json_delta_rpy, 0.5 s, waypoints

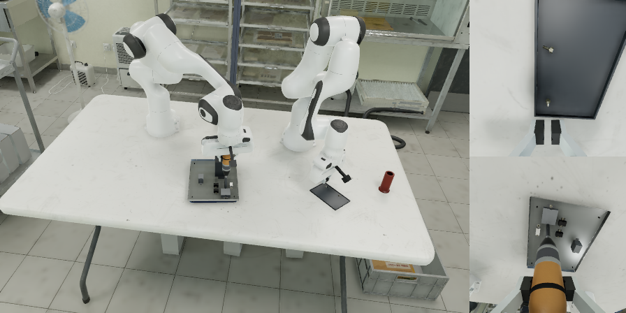R 491 48 192, -16 -7 -98, 34 -94 1, 35. L 375 473 42, 0 -1 -100, 74 -67 0, 8. Camera 1648 196 1075, -80 -8 -60, -13 99 4

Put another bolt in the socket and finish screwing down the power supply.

{"right": {"position": {"x": 0.1, "y": -0.1, "z": -8.2}, "rotation": {"roll": 0.1, "pitch": 0.1, "yaw": 0.0}, "grip": 0.00}, "left": {"position": {"x": 0.2, "y": -0.1, "z": 0.1}, "grip": 0.11}}
